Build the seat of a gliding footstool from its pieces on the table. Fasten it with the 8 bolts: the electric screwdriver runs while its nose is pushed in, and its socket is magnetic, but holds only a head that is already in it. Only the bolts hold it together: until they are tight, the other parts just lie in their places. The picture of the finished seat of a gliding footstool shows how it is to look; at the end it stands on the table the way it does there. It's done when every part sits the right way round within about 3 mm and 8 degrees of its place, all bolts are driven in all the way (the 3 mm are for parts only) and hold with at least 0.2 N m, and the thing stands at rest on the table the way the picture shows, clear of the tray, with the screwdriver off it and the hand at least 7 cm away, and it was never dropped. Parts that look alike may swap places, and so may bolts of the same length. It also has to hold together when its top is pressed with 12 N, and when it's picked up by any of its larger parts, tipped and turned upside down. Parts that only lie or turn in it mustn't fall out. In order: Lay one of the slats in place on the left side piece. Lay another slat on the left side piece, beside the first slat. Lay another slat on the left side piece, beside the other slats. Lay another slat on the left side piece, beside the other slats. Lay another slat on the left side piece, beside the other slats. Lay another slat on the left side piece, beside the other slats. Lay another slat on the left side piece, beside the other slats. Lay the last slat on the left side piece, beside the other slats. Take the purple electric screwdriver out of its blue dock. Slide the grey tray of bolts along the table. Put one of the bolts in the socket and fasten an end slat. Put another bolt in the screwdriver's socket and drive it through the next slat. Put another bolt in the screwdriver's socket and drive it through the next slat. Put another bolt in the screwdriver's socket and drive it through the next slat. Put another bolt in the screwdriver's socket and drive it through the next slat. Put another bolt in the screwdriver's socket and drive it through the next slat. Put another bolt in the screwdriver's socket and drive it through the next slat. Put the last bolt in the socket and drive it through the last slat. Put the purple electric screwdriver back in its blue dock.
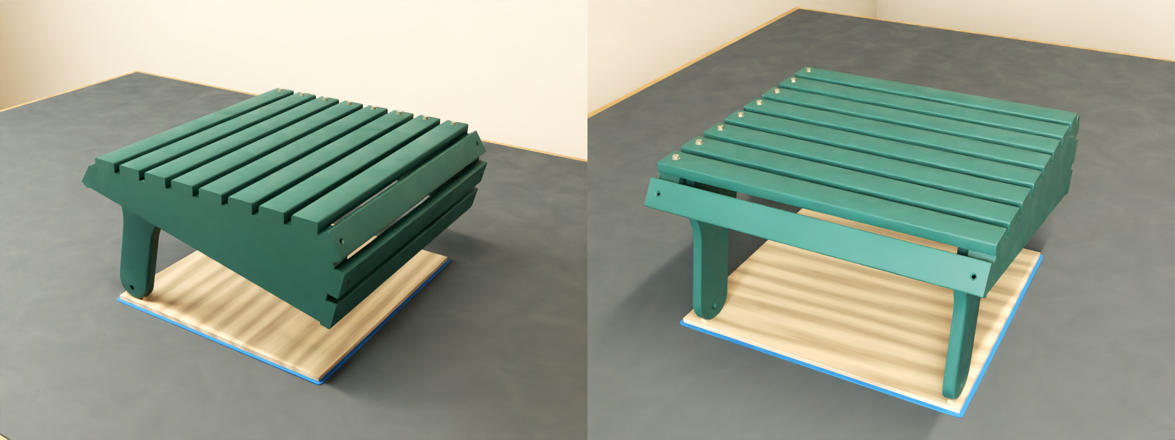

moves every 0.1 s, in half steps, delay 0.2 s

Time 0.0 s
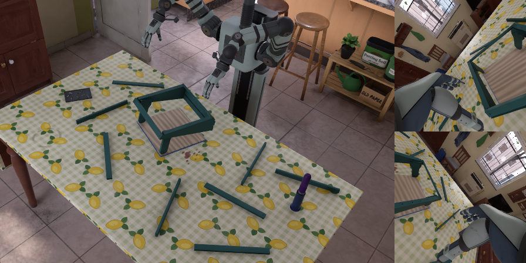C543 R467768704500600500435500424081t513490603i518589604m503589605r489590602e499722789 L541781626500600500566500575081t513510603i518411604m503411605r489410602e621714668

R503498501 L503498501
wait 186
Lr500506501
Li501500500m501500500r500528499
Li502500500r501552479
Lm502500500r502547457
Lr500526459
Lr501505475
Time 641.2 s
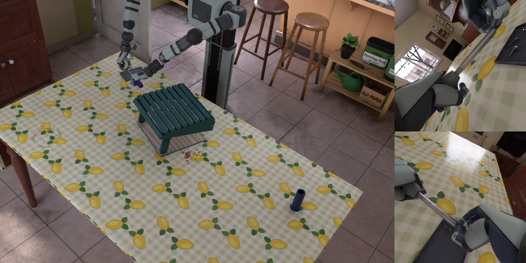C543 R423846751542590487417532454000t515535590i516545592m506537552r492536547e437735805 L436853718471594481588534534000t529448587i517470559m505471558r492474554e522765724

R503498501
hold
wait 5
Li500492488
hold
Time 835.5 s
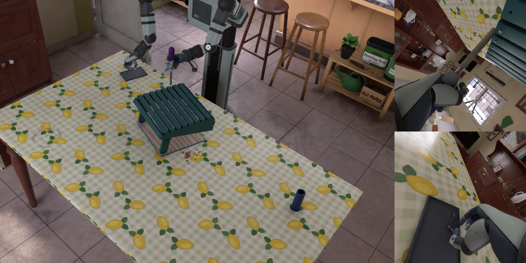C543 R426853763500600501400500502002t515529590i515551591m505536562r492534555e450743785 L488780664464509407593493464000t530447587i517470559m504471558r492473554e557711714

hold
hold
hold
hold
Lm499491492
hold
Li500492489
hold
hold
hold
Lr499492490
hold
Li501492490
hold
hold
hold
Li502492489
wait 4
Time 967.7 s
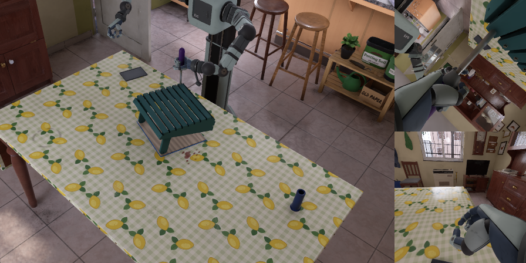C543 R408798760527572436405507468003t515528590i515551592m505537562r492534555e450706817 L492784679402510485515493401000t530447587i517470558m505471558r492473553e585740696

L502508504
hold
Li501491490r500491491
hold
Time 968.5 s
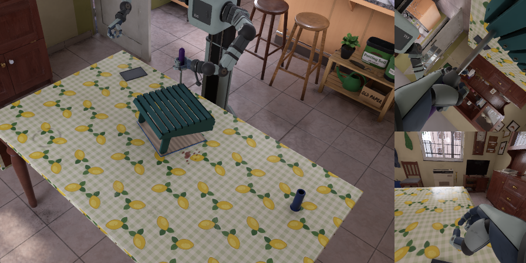C543 R408798760527572436405507468003t515528590i515551592m505537562r492534555e450706817 L492784679402510484515492401000t530447587i516470558m505471558r493473554e585740696

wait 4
Lm500491492
L504504503
L504502503r499492490
L503498501
L501492502
L502488504
L504484503
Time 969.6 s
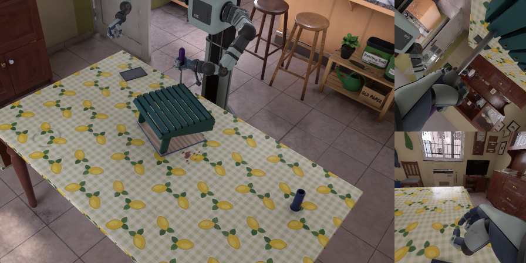C543 R408798760527572436405507468003t515528590i515551592m505537562r492534555e450706817 L492783679402510485515492401000t530447587i516470559m505471558r492473553e585740696

L508478502
L513480502
L512486501
Lm499491492
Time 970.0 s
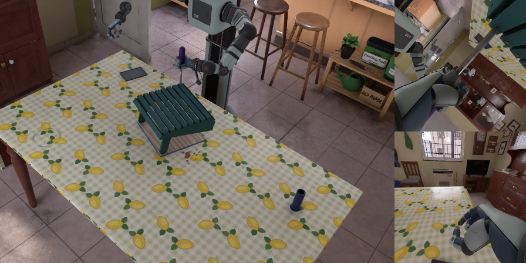C543 R408798760527572436405507468003t515528590i515551592m505537562r492534555e450706817 L492781678402510485515493401000t530447587i517470559m505471558r492473554e586738696

L501496502
hold
Lm500491492
hold
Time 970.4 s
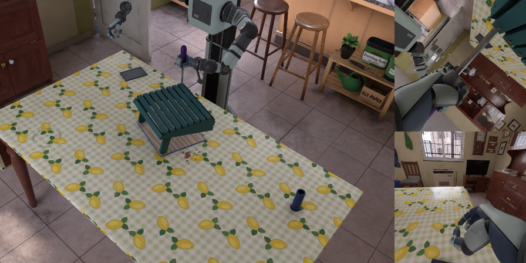C543 R408798760527572436405507468003t515528590i515551592m505537562r492534555e450706817 L494779678402510484515493401000t530447587i517470559m504471558r492473554e587738697

hold
L502498504
hold
hold
hold
hold
hold
hold
Lm501491492
hold
hold
hold
hold
hold
hold
hold
Lm499491492
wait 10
Li501492489m501491492
hold
hold
hold
hold
hold
hold
Lm499491492
hold
hold
hold
hold
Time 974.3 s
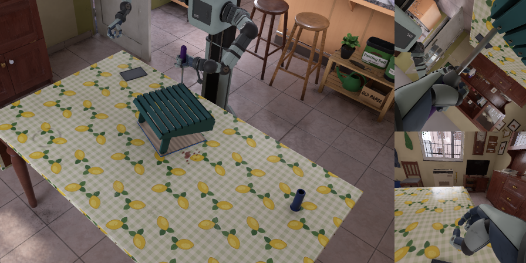C543 R408798760527572436405507468003t515528590i515551592m505537562r492534555e450706817 L494779678402510484515493401000t530447587i517470558m504471558r492473553e587738697

hold
hold
hold
hold
hold
Lm501491492
hold
hold
Lm500491492
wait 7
Lm499491492
hold
hold
hold
hold
Lm500491492
hold
hold
hold
hold
hold
Lr499492489
hold
Li502492490m501491492
hold
hold
hold
hold
Lr500491490
hold
Li501492490m499491493
hold
hold
hold
Li501492489
hold
hold
Lm500491492
Lr499492490
hold
hold
hold
hold
Li500492490
hold
hold
hold
hold
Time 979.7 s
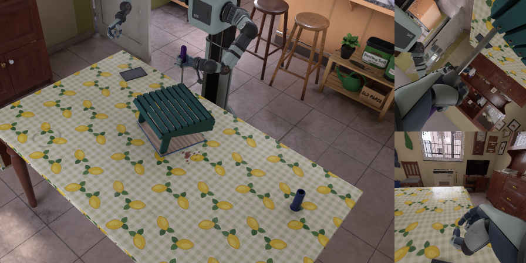C543 R408798760527572436405507468003t515528590i515551592m505537562r492534555e450706817 L494779678402510484515493401000t529447587i516470558m504471558r492473553e587738697

hold
Li501492489
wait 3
Lr499491491
hold
Li502492490
hold
hold
Lm501491492
Lr499492490
L502490504
L502478504
L502466504i501492489m500491492
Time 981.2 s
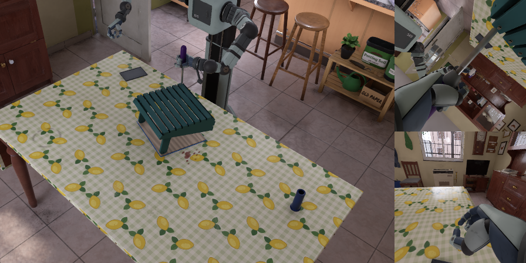C543 R408798760527572436405507468003t515528590i515551592m505537562r492534555e450706817 L494779678402510484515493401000t530447587i517470559m505471558r492473554e587738697

L500458504
L500456504
L500460504m499491492
L502472504
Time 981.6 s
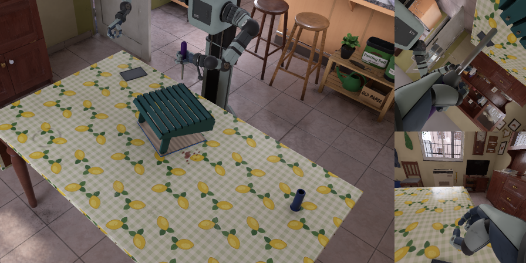C543 R408798760527572436405507468003t515528590i515551592m505537562r492534555e450706817 L494773678402509485515493401000t530447587i517470559m505471558r492473554e588735698

hold
hold
hold
Li501492489
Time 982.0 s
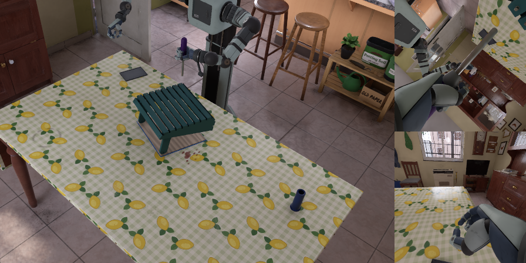C543 R408798760527572436405507468003t515528590i515551592m505537562r492534555e450706817 L494768678402510484515493401000t530447587i517470559m504471558r492473554e589732699

Lr500492490
hold
R502494504 L502492504
R501482502e495486496 L502480504r500492489e498488496
R501472502e495474496 L502470504
R501470502 L500468504
R502484504e496486497 L500482504
